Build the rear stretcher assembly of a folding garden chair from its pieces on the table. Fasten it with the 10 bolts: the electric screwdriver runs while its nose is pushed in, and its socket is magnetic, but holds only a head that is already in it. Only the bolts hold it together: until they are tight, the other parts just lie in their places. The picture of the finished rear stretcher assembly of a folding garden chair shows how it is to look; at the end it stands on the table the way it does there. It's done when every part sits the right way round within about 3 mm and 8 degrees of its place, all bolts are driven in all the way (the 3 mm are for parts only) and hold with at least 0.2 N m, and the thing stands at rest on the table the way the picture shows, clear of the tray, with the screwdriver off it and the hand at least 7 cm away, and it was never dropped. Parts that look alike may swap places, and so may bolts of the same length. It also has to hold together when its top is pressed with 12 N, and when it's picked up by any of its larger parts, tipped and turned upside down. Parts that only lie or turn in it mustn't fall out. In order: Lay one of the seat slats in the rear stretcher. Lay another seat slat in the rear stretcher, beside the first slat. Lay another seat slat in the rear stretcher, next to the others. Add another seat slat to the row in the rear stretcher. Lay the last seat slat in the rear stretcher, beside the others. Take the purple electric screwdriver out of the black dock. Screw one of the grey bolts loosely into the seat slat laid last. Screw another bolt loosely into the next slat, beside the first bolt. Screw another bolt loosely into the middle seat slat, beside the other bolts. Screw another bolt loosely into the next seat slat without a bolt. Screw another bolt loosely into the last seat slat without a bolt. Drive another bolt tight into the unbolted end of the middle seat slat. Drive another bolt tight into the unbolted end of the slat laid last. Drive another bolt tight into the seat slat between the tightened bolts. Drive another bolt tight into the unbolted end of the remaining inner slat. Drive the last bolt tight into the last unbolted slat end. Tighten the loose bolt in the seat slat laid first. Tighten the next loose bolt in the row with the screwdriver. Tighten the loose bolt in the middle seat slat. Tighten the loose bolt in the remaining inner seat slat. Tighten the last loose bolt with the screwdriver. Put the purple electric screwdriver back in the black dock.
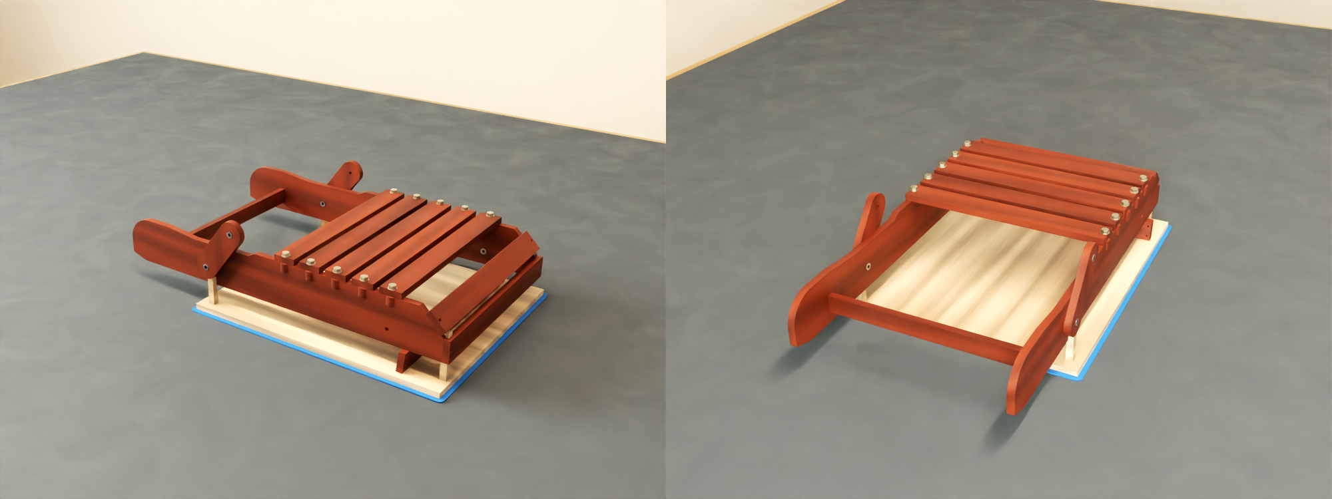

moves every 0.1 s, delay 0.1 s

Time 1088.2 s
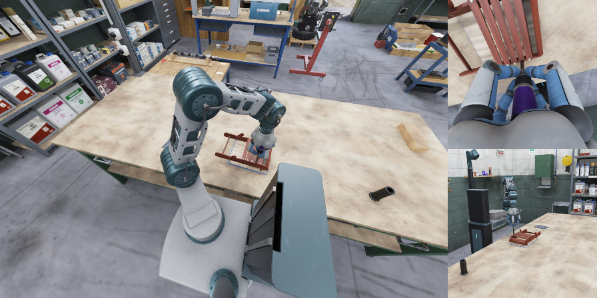C553 R543651353503600500520499402021t500480655i519500656m500520655r481500654e483552326 E425554

R500496499i462501471r535501475
R500494500i462501471r535501475
R499492500i462501471r535501475
R497493501i462501471r535501475
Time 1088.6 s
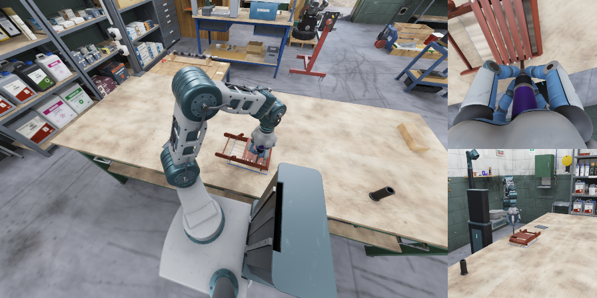C553 R542649353502600500520499402021t500480655i519500656m500520655r481500654e483552325 E425554

R495495502i462501471r535501475
R492498503i462501471r535501475
R490499503i462501471r535501475
R490499503i462501471r535501475
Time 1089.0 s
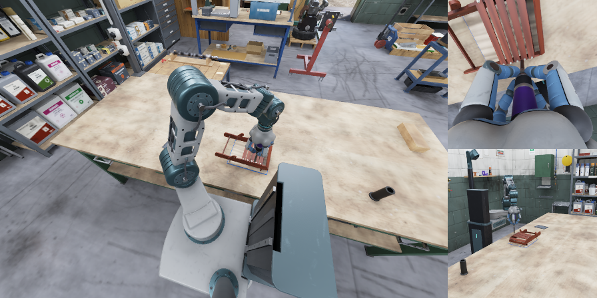C553 R540648354502600500520499402021t500480655i519500656m500520655r481500654e481552325 E425554

R492500502i462501471r535501475
R495502502i462501471r535501475
R498503501i462501471r535501475
R499502500i462501471r535501475
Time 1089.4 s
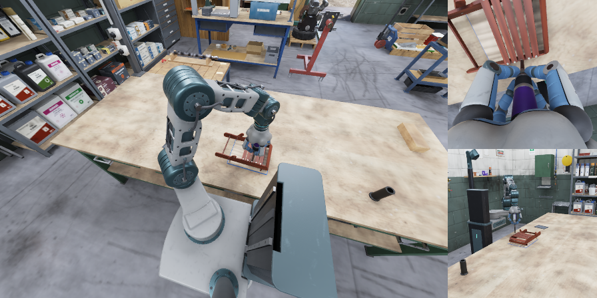C553 R537649355502600500520499402021t500480655i519500656m500520655r481500654e478551325 E425554

R500501500i462501471r535501475
R500500500i462501471r535501475
Ri462501471r535501475
Ri462501471r535501475
Ri462501471r535501475
Ri462501471r535501475
Ri462501471r535501475
Ri462501471r535501475
R500501500i462501471r535501475
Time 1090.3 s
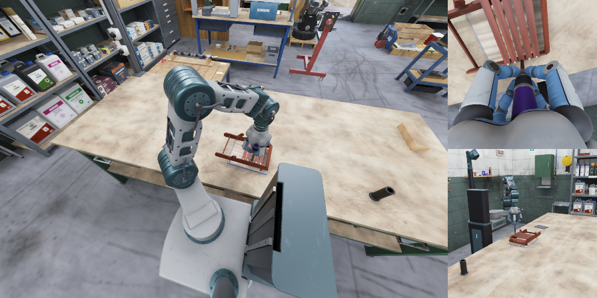C553 R537649355502600500520499402021t500480655i519500656m500520655r481500654e479551325 E425554

R500504499i462501471r535501475
R500505499i462501471r535501475
Ri462501471r535501475
R500505500i462501471r535501475
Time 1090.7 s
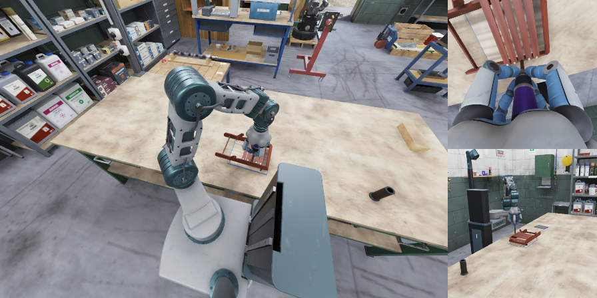C553 R537650355503600500520500402021t500480655i519500656m500520655r481500654e479552325 E425554

R499506500i462501471r535501475
R499506500i462501471r535501475
Ri462501471r535501475
Ri462501471r535501475
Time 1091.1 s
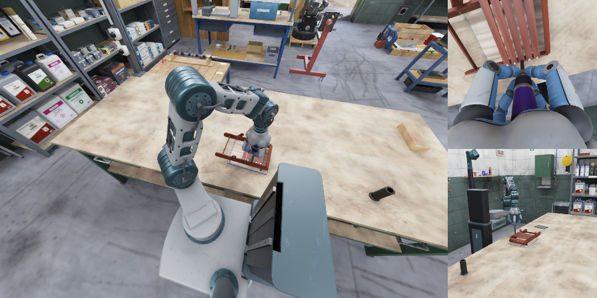C553 R537651355503600500520500402021t500480655i519500656m500520655r481500654e480552325 E425554

Ri462501471r535501475
Ri462501471r535501475
Ri462501471r535501475
Ri462501471r535501475
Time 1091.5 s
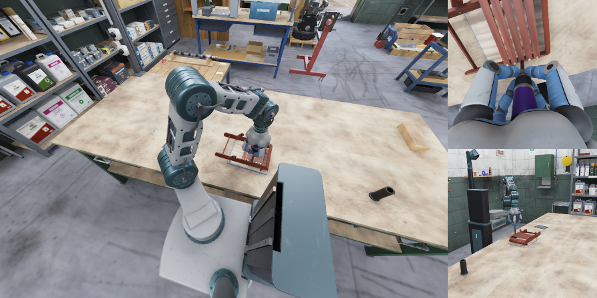C553 R537651355503600500520500402021t500480655i519500656m500520655r481500654e480552325 E425554

R500504500i462501471r535501475
Ri462501471r535501475
Ri462501471r535501475
R499503499i462501471r535501475
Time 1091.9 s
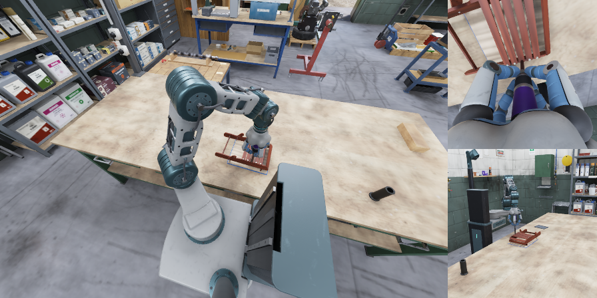C553 R537652355502600500520499402021t500480655i519500656m500520655r481500654e480552325 E425554

Ri462501471r535501475
R499504500i462501471r535501475
Ri462501471r535501475
Ri462501471r535501475
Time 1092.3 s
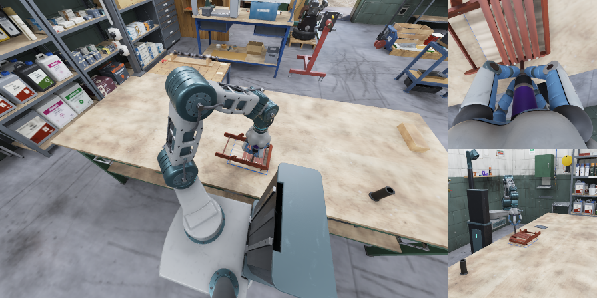C553 R537652355503600500520500402021t500480655i519500656m500520655r481500654e480552325 E425554

Ri462501471r535501475
Ri462501471r535501475
Ri462501471r535501475
Ri462501471r535501475
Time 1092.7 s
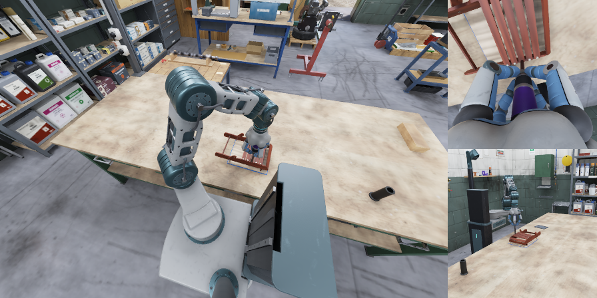C553 R537652355503600500520500402021t500480655i519500656m500520655r481500654e480552325 E425554

Ri462501471r535501475
Ri462501471r535501475
Ri462501471r535501475
Ri462501471r535501475
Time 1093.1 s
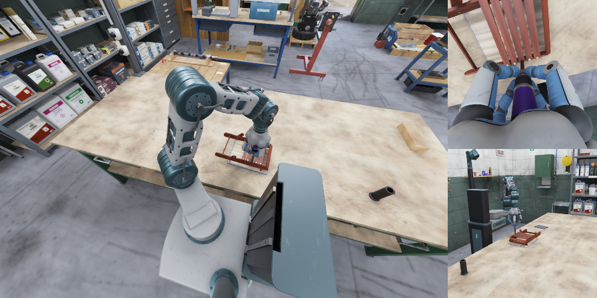C553 R537652355503600500520500402021t500480655i519500656m500520655r481500654e480552325 E425554

Ri462501471r535501475
Ri462501471r535501475
Ri462501471r535501475
Ri462501471r535501475
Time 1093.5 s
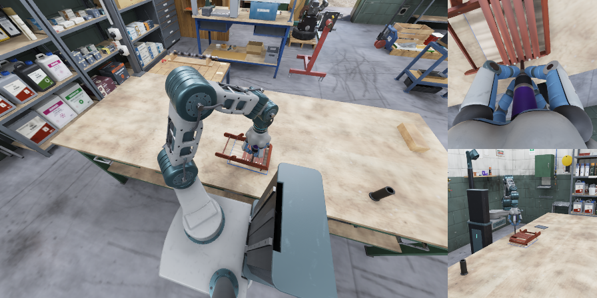C553 R537652355503600500520500402021t500480655i519500656m500520655r481500654e480552325 E425554

Ri462501471r535501475
Ri462501471r535501475
R499501500i462501471r535501475
R499498500i462501471r535501475
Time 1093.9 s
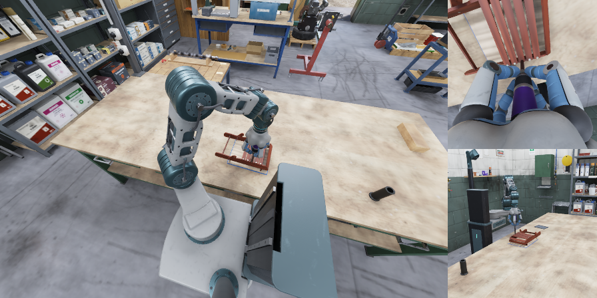C553 R537652355503600500520500402021t500480655i519500656m500520655r481500654e480552325 E425554

R499497500i462501471r535501475
R499497500i462501471r535501475
R500495500i462501471r535501475
R500493500i462501471r535501475
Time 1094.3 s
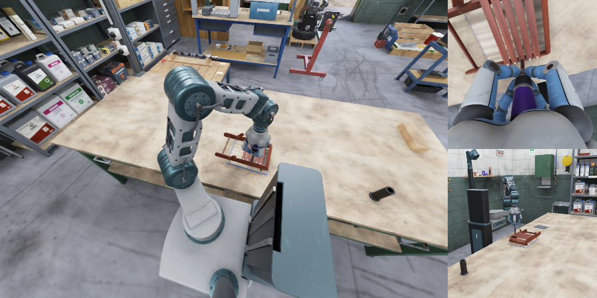C553 R536651355503600500520499402021t500480655i519500656m500520656r481500655e479552325 E425554

R499493500i462501471r535501475
R497494500i462501471r535501475
R494495501i462501471r535501475
R491498503i462501471r535501475
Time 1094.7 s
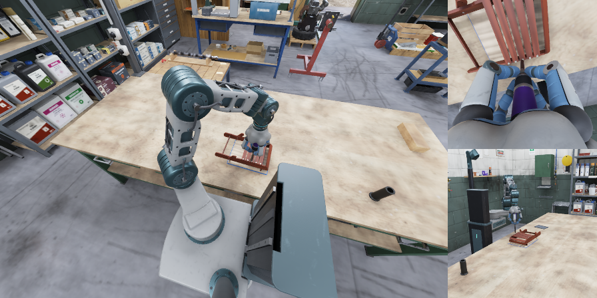C553 R536648355503600500520499402021t500480655i519500656m500520656r481500654e478551324 E425554

R490500504i462501471r535501475
R490500504i462501471r535501475
R493500502i462501471r535501475
R496502501i462501471r535501475
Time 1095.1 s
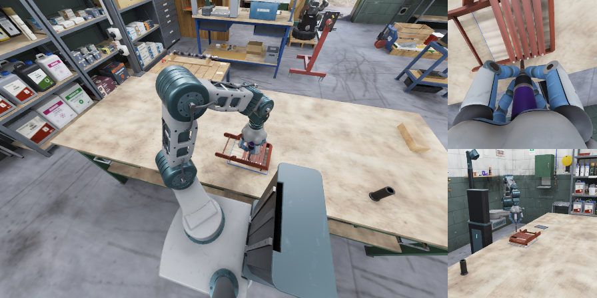C553 R532648357502600500520499402021t500480655i519500656m500520655r481500654e475551324 E425554

R499503500i462501471r535501475
R499502500i462501471r535501475
R500501500i462501471r535501475
R500500500i462501471r535501475
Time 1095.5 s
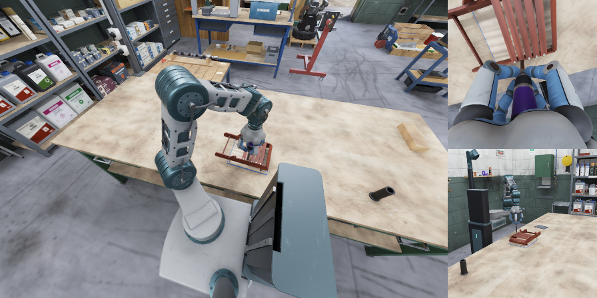C553 R531649357502600500520499402021t500480655i519500656m500520655r481500654e475551324 E425554

Ri462501472r535501476
Ri462501472r535501476
Ri462501471r535501475
Ri462501471r535501475
Ri462501471r535501475
Ri462501471r535501475
R499501500i462501471r535501475
R499504500i462501471r535501475
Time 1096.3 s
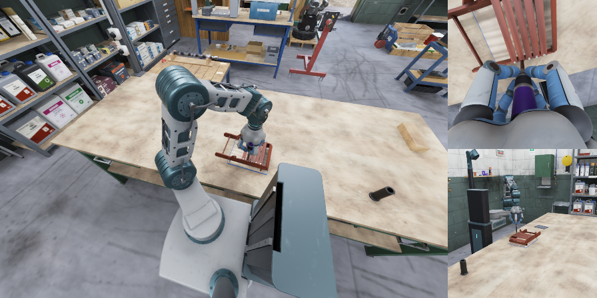C553 R531650357502600500520499402021t500480655i519500656m500520656r481500655e475551324 E425554

R499505500i462501471r535501475
Ri462501471r535501475
R500504500i462501471r535501475
R500505500i462501471r535501475
